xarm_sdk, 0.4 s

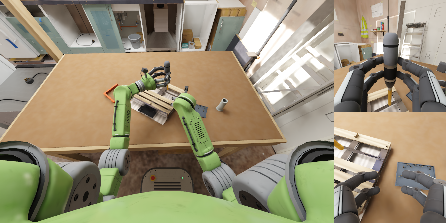R 527 -95 852, 61 -11 -78, -18 -98 0, 46, tips 18 -31 131, 18 31 131, -18 31 131, -18 -31 130. L 613 7 1004, 57 -82 1, -82 -57 -1, 23, tips 18 20 145, 18 -20 145, -18 -19 146, -18 20 146. Base. Head 0 58. Camera 96 5 1433, 53 0 -85, 0 -100 0
right.set_servo_cartesian([526.5, -95.4, 852.3, 179.9, -38.5, -10.3])
right.set_gripper_position(313)
right.move_thumb(18.4, -31.2, 130.7)
right.move_index(18.4, 31.2, 131.1)
right.move_middle(-18.4, 31.1, 130.7)
right.move_ring(-18.4, -30.8, 130.5)
left.set_servo_cartesian([613.4, 6.9, 1003.7, -38.1, -89.5, 162.9])
left.set_gripper_position(157)
left.move_thumb(18.3, 19.8, 145.2)
left.move_index(18.4, -19.5, 145.5)
left.move_middle(-18.4, -19.2, 145.6)
left.move_ring(-18.4, 20.1, 145.7)
base.move(0.0, 0.0, 0.0)
head.move(0.0, 57.9)

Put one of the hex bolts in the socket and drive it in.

right.set_servo_cartesian([528.6, -96.9, 850.3, 180.1, -38.1, -10.4])
right.set_gripper_position(309)
right.move_thumb(18.4, -30.6, 130.8)
right.move_middle(-18.4, 30.9, 130.1)
right.move_ring(-18.4, -30.0, 130.5)
left.set_servo_cartesian([615.8, 5.0, 1002.2, -45.5, -89.7, 170.3])
left.set_gripper_position(59)
left.move_thumb(18.4, -10.9, 128.5)
left.move_index(17.4, 22.5, 121.5)
left.move_middle(-18.4, 24.1, 119.0)
left.move_ring(-18.4, -23.6, 118.0)
base.move(-25.2, 14.1, 2.2)
